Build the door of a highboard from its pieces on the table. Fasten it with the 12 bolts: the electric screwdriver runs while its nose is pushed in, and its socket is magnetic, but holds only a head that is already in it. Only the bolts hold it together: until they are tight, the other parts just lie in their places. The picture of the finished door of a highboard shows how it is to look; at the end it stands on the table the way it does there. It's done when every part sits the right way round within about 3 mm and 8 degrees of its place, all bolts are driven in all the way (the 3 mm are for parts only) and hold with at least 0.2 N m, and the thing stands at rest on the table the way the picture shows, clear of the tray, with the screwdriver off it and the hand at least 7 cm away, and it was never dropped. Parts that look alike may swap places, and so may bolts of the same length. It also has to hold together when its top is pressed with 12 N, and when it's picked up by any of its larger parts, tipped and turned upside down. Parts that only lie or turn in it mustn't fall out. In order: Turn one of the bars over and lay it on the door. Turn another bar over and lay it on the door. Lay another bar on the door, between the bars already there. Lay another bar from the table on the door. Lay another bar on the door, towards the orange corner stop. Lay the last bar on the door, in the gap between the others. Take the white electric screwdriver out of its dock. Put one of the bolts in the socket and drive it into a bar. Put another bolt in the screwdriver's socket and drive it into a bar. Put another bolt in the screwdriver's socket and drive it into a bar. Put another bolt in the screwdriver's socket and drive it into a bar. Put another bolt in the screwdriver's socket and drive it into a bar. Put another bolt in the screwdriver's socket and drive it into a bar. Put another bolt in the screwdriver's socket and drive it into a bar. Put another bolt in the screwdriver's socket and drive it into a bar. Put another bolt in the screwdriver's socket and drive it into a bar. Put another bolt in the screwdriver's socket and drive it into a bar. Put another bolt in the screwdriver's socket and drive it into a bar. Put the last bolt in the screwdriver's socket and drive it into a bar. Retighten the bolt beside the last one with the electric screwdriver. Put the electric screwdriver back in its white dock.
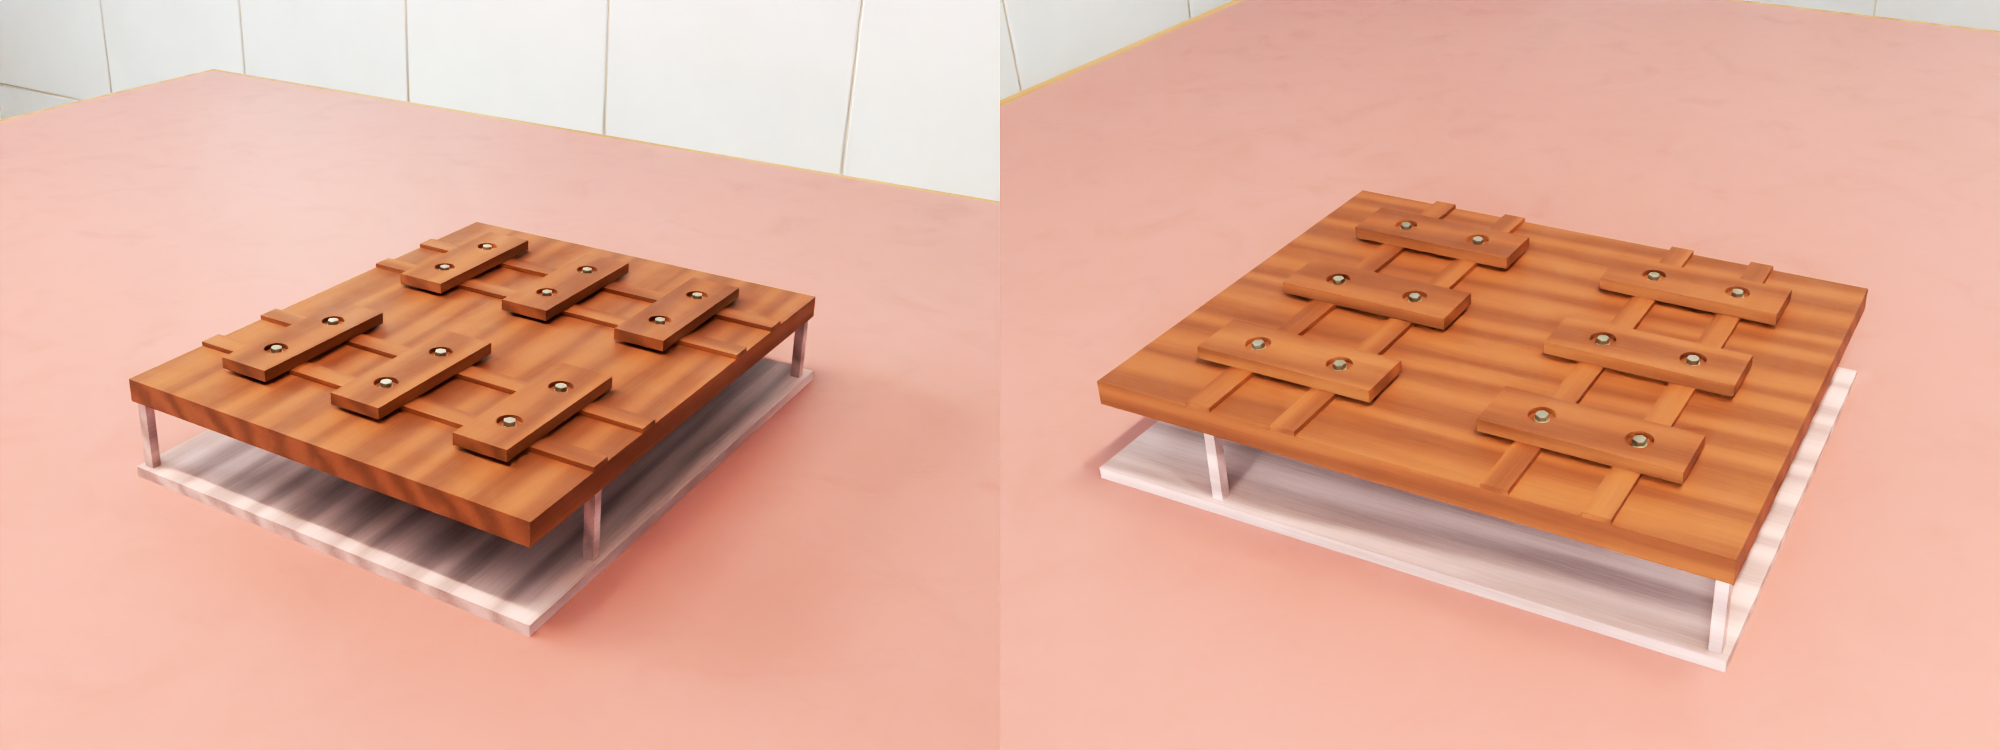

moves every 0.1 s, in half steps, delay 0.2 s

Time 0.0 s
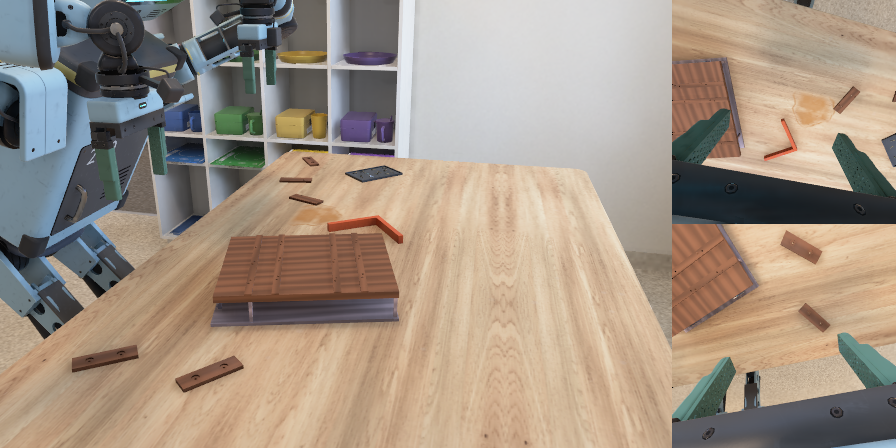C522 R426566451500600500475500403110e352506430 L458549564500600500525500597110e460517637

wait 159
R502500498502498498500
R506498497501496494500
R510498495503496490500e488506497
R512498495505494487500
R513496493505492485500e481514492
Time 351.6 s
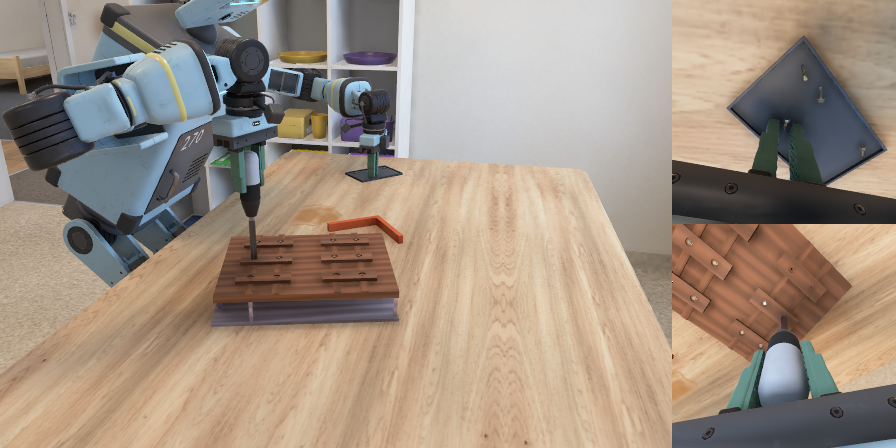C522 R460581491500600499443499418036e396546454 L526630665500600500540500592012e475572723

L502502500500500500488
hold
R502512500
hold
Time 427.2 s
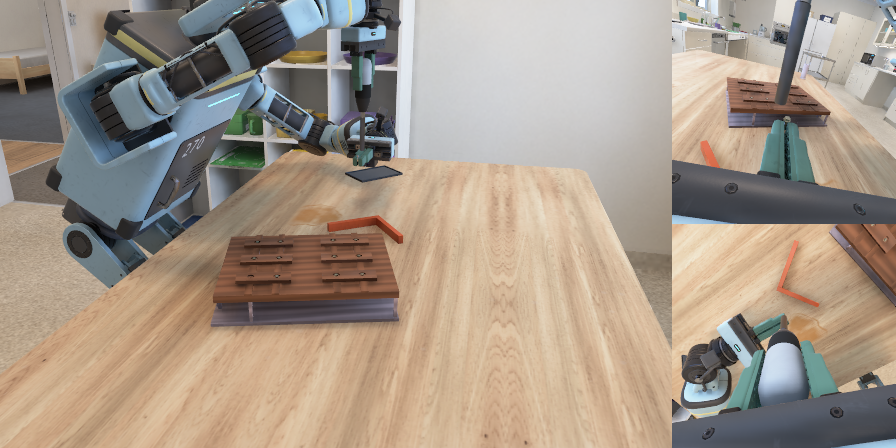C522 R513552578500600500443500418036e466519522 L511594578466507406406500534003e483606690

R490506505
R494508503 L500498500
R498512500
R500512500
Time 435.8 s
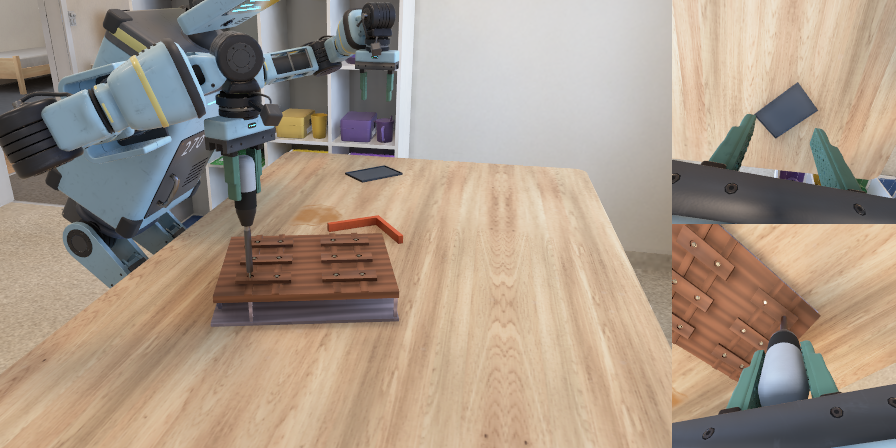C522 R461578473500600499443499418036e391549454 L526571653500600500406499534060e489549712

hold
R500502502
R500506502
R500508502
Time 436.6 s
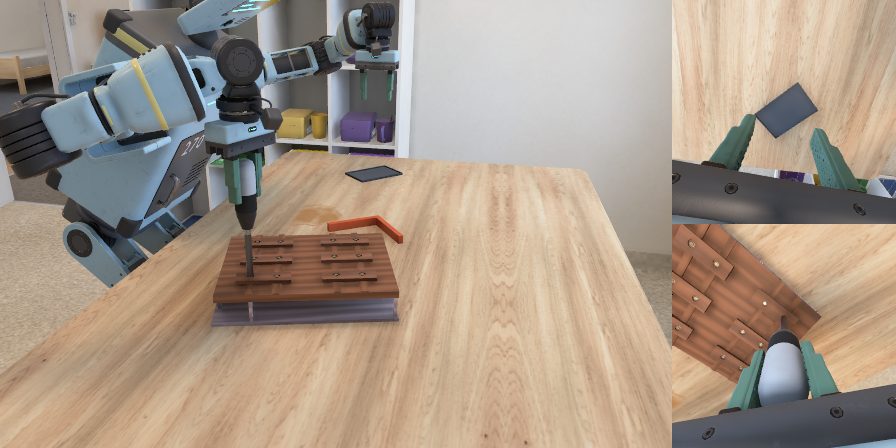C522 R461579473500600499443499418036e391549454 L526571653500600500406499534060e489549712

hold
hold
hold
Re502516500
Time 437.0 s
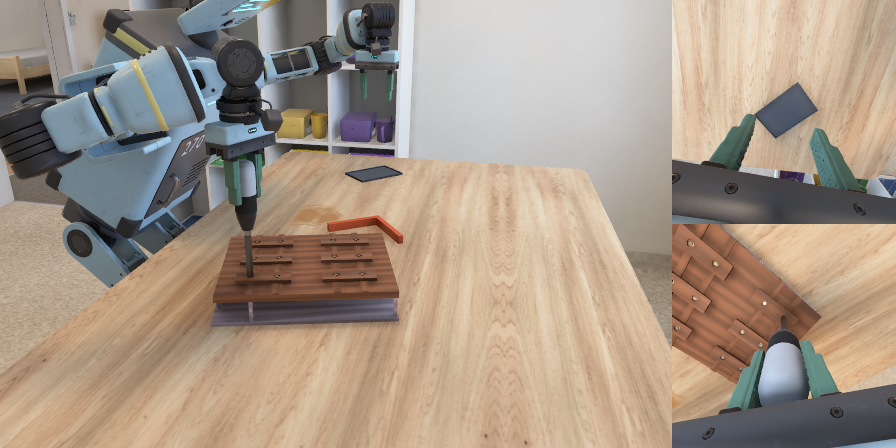C522 R461580473500600499443499418036e391549454 L526571653500600500406499534060e489549712

hold
R500508502
hold
hold
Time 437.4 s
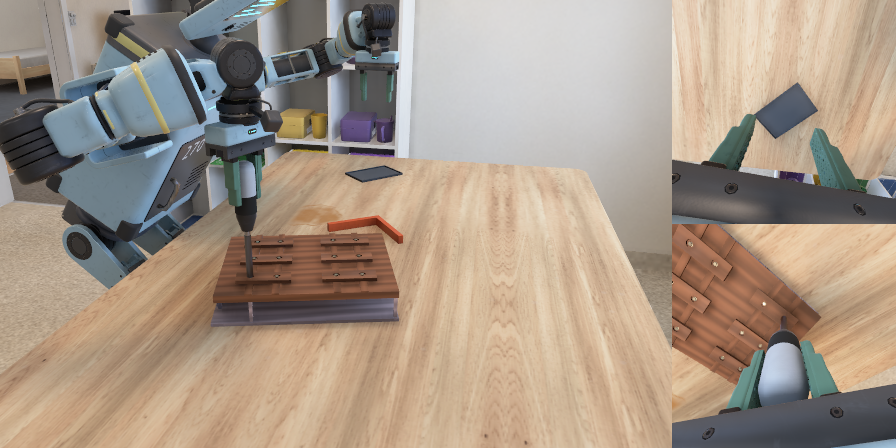C522 R461579473500600499443499418036e391551454 L526571653500600500406499534060e490551711

R500510502
hold
hold
R500510500
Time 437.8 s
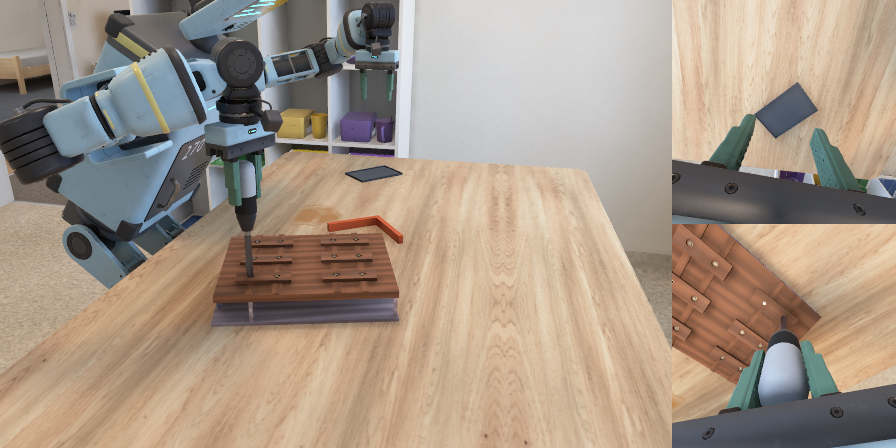C522 R461580473500600499443499418036e391551454 L526571653500600500406500534060e490551711

hold
hold
hold
hold
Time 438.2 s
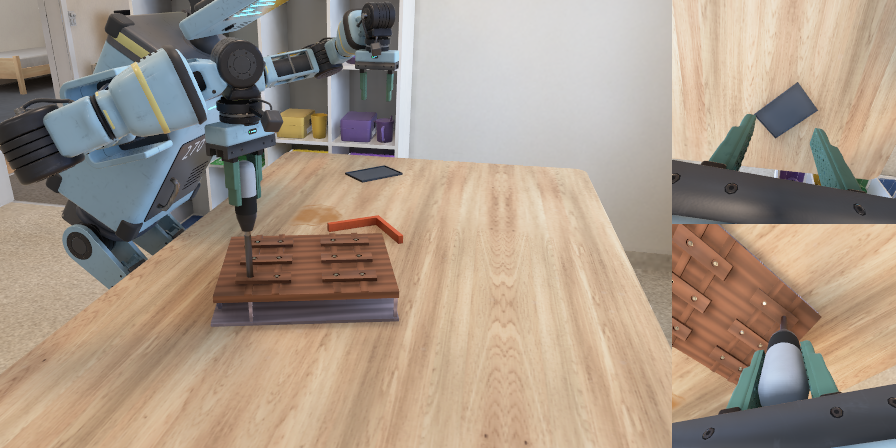C522 R461580473500600499443499418036e391551454 L526571653500600500406499534060e490551711

hold
hold
R500512500
hold
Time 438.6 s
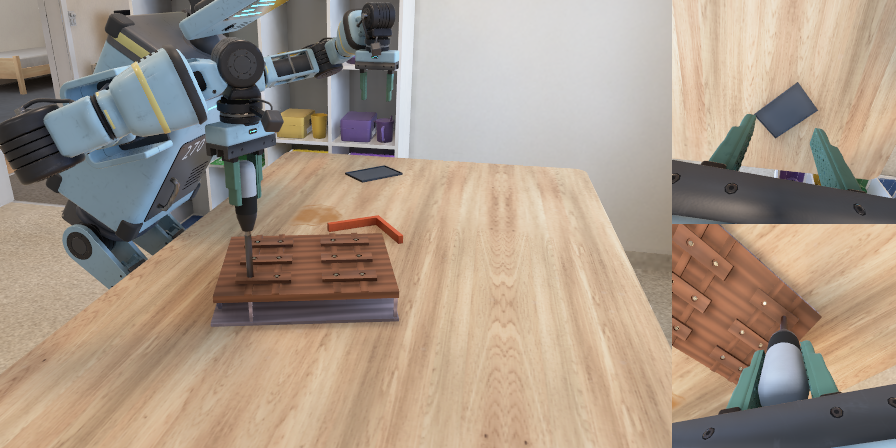C522 R461580473500600499443499418036e391551454 L526571653500600500406499534060e490551711

hold
hold
hold
hold
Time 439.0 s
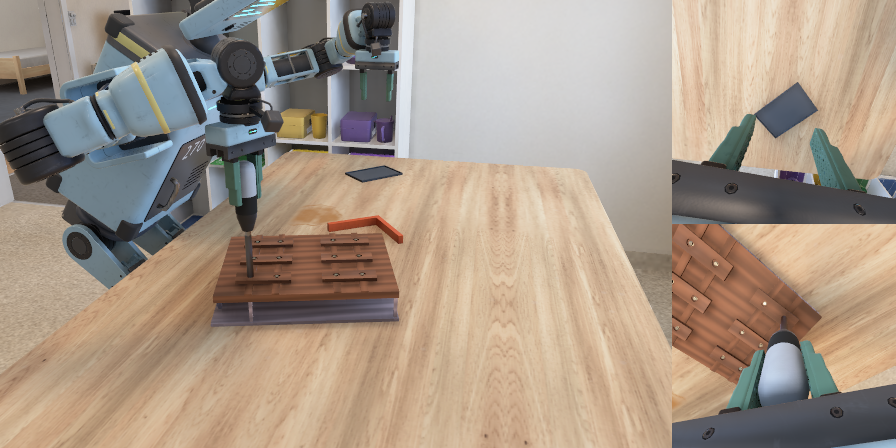C522 R461580473500600499443499418036e391551454 L526571653500600500406499534060e490551711

hold
hold
hold
R500510502
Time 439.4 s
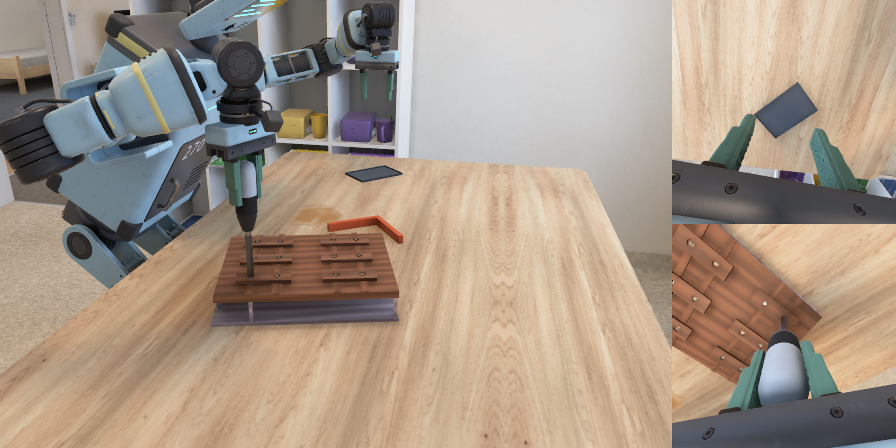C522 R461580473500600499443499418036e391551454 L526571653500600500406499534060e490551711

hold
R500512500
hold
hold
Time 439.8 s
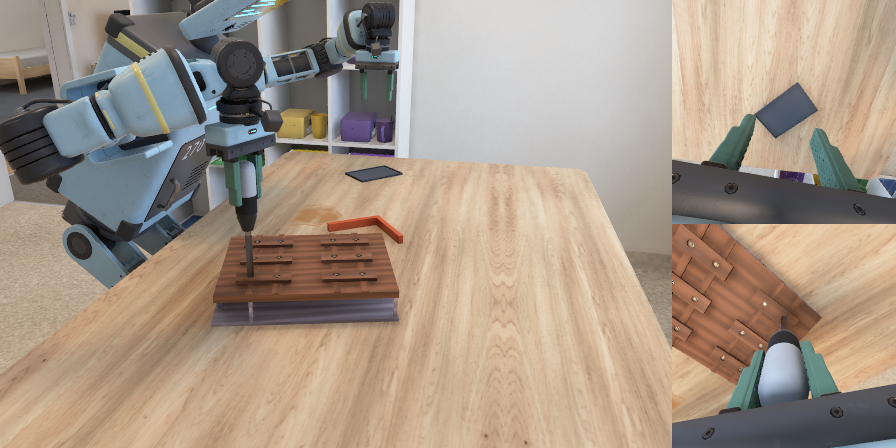C522 R461580473500600498443499418036e391551454 L526571653500600500406499534060e490551711

hold
hold
hold
hold
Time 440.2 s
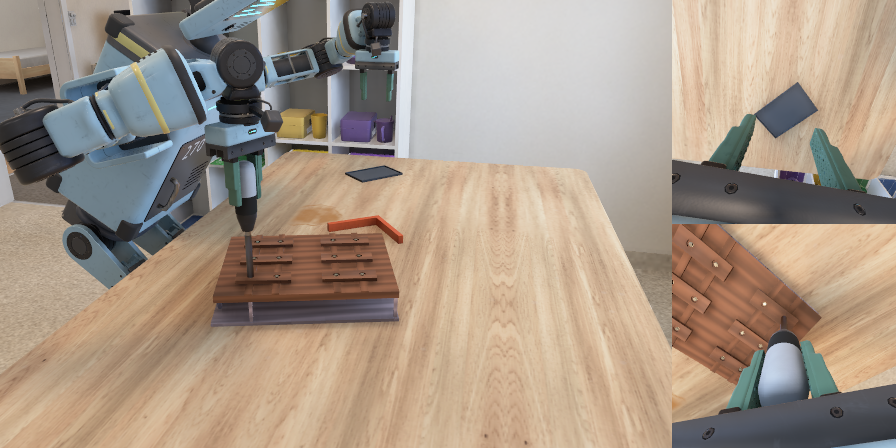C522 R461580473499600499443499418036e391551454 L526571653500600500406500534060e490551711

hold
R500512500
hold
hold
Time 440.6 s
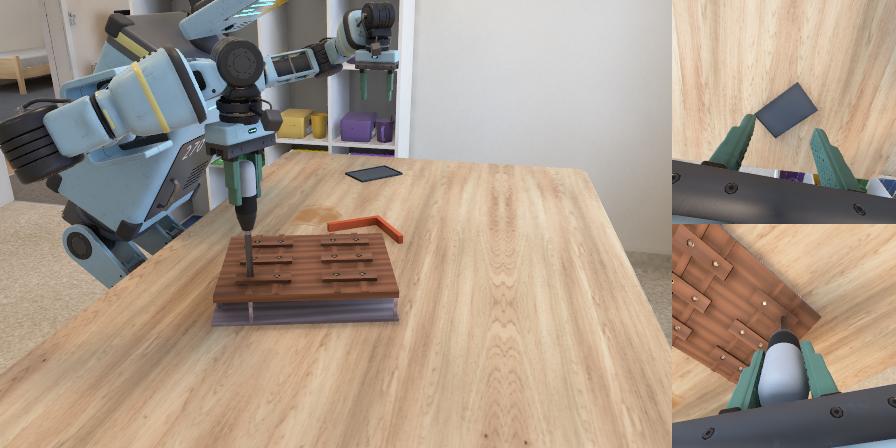C522 R461580473500600499443499418036e391551454 L526571653500600500406499534060e490551711

hold
hold
hold
hold
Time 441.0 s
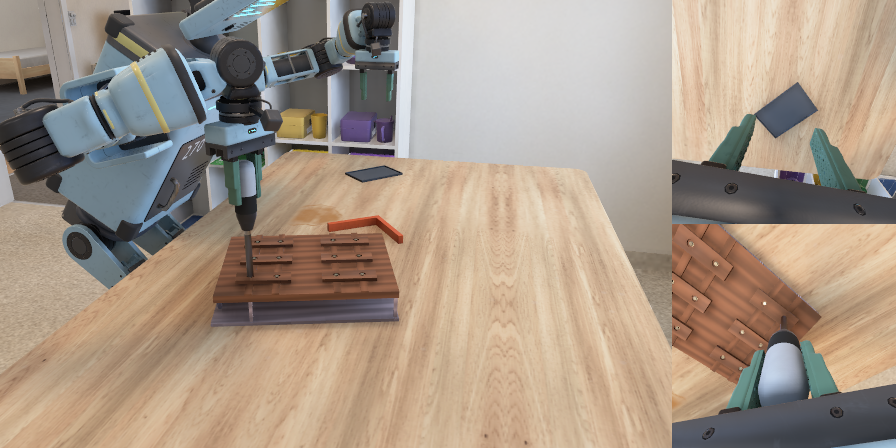C522 R461580473500600499443499418036e391551454 L526571653500600500406499534060e490551711

hold
hold
R500510500
hold
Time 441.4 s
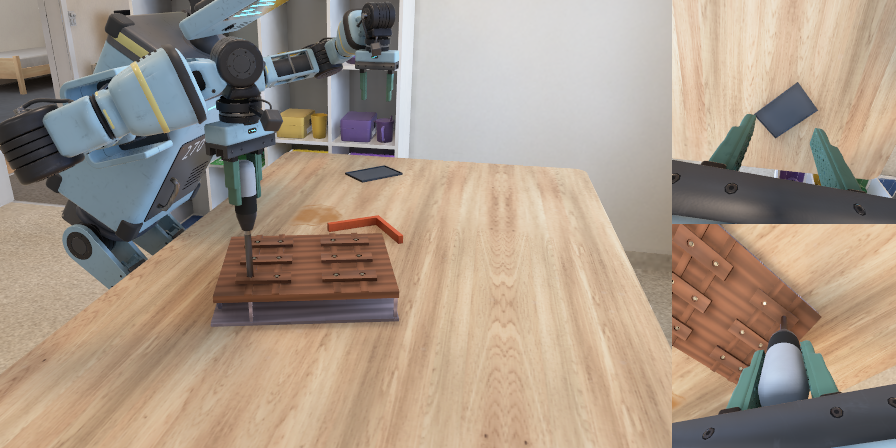C522 R461580473500600499443499418036e391551454 L526571653500600500406499534060e490551711

hold
R500512502
hold
hold
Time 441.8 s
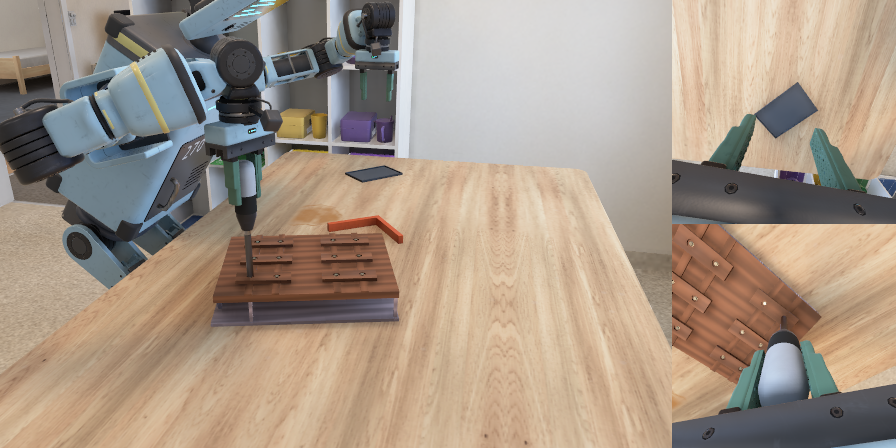C522 R461580473500600499443499418036e391551454 L526571653500600500406499534060e490551711

hold
hold
hold
hold
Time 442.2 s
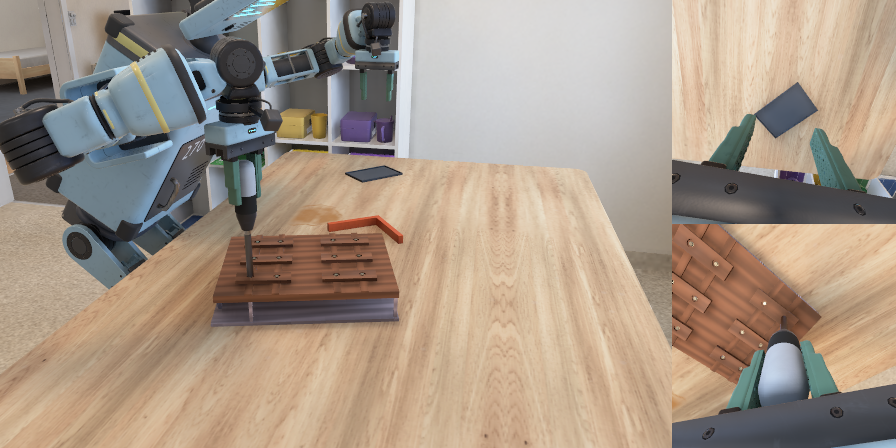C522 R461580473500600499443499418036e391551454 L526571653500600500406499534060e490551711

hold
hold
hold
hold
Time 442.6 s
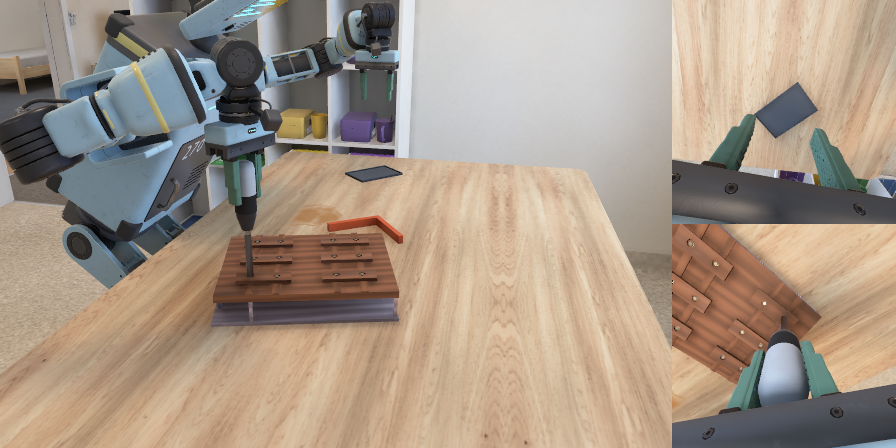C522 R461580473500600499443499418036e391551454 L526571653500600500406499534060e490551711

hold
hold
hold
hold
